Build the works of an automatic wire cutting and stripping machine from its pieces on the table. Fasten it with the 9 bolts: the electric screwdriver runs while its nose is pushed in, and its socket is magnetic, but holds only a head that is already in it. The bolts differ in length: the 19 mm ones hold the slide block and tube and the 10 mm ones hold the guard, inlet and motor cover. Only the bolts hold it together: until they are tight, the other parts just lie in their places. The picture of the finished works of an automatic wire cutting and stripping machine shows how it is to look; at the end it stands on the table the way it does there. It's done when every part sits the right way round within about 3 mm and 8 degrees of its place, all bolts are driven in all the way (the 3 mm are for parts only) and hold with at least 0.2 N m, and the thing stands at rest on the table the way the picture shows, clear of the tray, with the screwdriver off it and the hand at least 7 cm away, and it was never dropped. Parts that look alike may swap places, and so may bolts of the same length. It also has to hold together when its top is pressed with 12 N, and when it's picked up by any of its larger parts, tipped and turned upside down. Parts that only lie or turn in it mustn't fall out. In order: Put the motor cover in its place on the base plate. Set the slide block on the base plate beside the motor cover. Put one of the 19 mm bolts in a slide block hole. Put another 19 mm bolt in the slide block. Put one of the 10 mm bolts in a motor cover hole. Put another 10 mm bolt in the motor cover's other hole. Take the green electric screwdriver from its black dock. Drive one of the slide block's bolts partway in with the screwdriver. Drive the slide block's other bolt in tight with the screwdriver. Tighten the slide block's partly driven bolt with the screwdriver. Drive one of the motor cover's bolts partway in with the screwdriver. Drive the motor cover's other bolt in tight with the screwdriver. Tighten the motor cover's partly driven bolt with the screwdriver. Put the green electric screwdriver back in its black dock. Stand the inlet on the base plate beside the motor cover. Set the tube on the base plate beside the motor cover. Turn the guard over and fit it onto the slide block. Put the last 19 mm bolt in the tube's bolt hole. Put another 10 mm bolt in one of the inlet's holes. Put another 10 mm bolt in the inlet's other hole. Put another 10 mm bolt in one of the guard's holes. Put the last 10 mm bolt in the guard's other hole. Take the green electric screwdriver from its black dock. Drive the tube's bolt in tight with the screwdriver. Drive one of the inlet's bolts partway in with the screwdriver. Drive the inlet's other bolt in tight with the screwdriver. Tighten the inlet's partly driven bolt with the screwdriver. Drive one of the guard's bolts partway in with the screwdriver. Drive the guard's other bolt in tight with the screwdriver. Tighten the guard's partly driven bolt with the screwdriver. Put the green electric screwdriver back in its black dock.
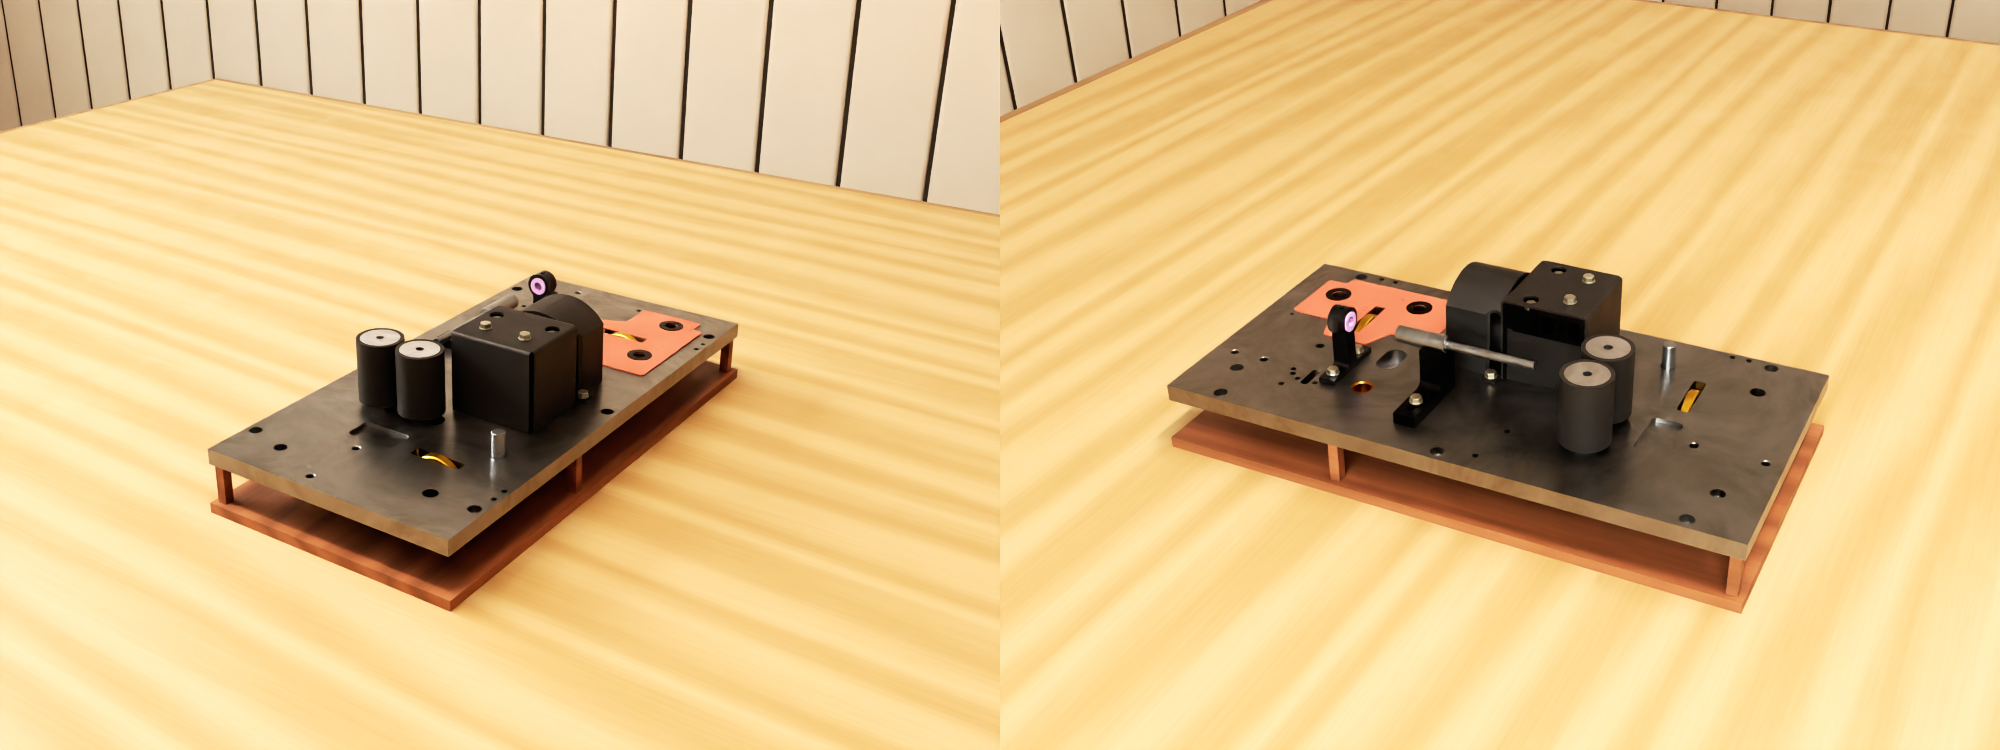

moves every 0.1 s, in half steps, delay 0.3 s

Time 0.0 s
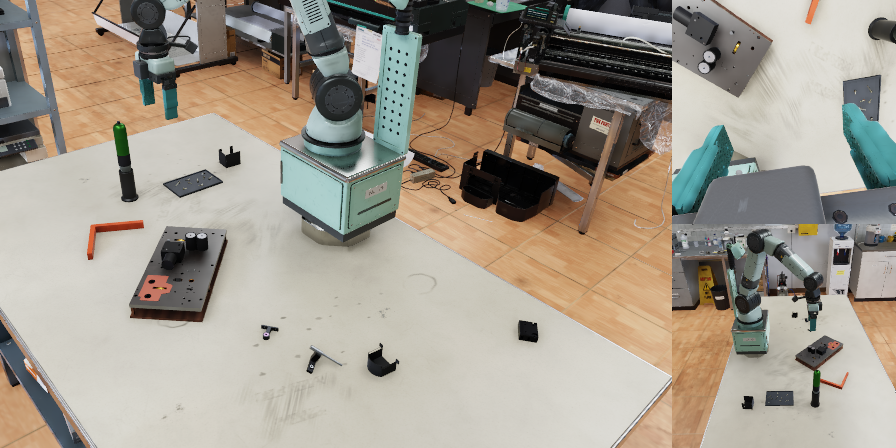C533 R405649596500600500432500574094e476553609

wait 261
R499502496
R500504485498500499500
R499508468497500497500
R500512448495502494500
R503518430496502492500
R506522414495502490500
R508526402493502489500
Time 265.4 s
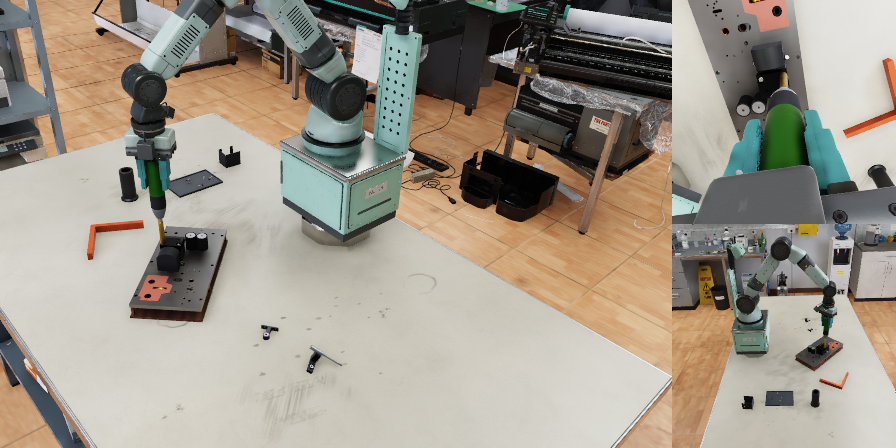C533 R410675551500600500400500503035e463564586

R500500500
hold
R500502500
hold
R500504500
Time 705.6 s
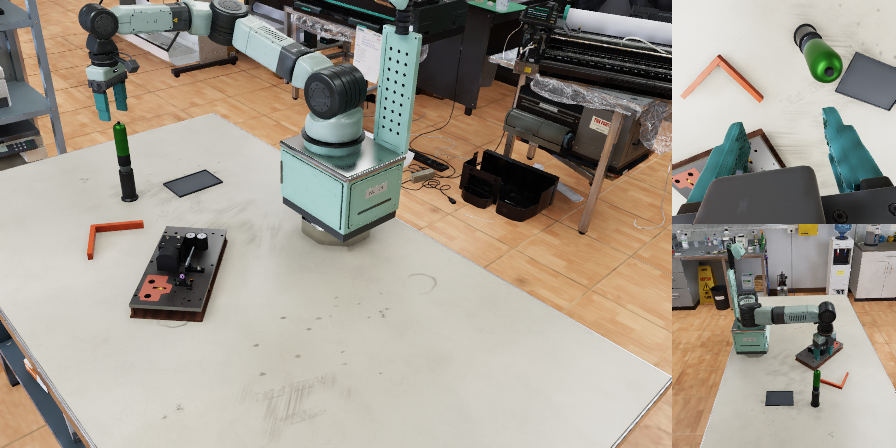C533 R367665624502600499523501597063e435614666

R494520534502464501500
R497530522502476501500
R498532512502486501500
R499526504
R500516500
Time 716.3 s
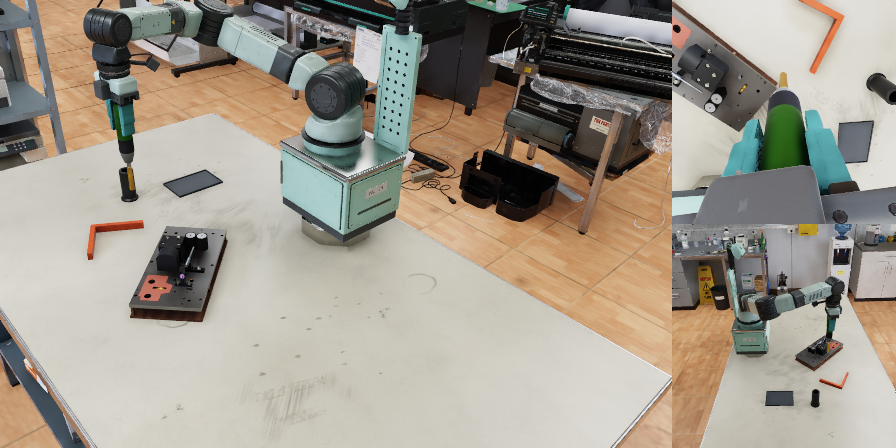C533 R389655577500600501423499564036e427610649

R575502429498466499500e487502456
R579506435498464499500
R582508440500464500500
R582510446500466500500
R585514449500466500500e490508453
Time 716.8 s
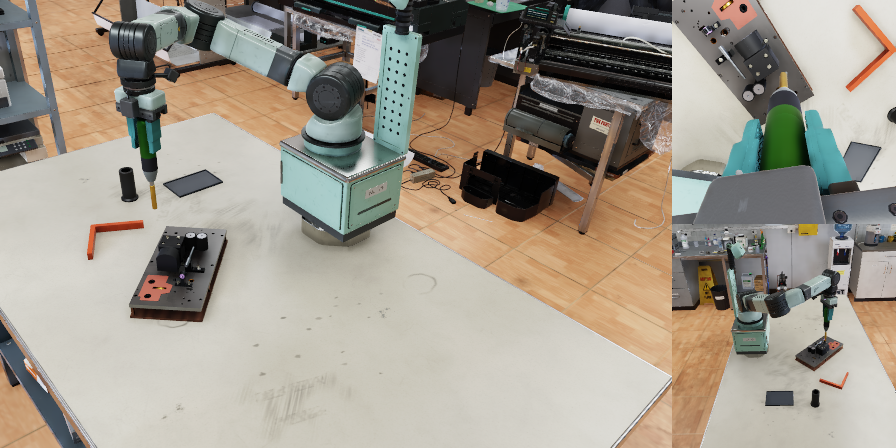C533 R408656557500600500407500537036e423609637

R571522460501472498500
R558532468501478498500
R536542480500486500500
R520550490500492500500
R507546498
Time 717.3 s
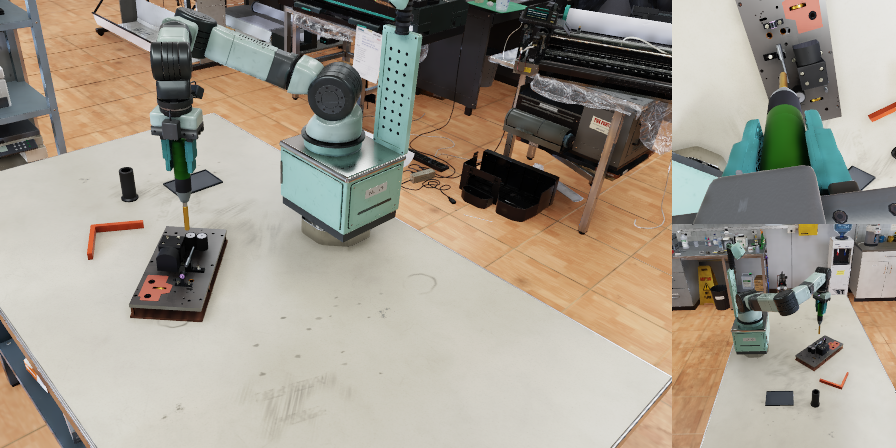C533 R428660544500600501400500509036e421611625

R502538501
R498526499
R498516499500498500500
hold
hold
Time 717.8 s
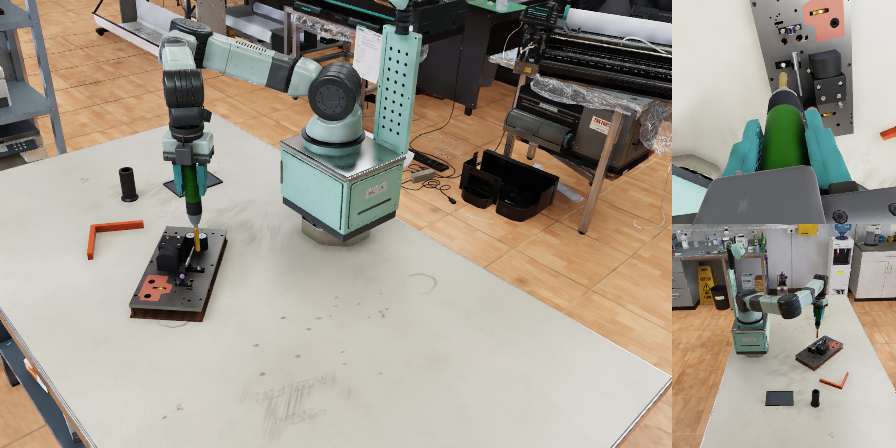C533 R432672542500600501400500504036e419616622

Re497508501
R500498500
hold
hold
hold
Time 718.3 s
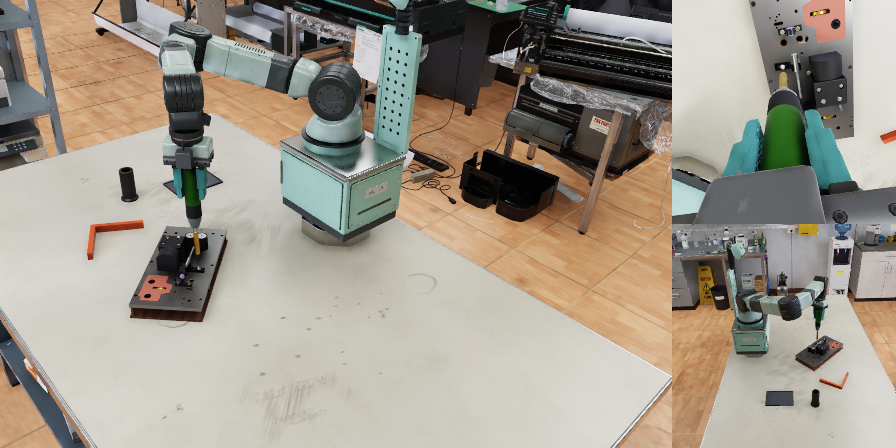C533 R432674542500600500400500503036e418618622

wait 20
R500500500
R500504500
R501508498
R501510498
R501510498
R499508497
R499508497
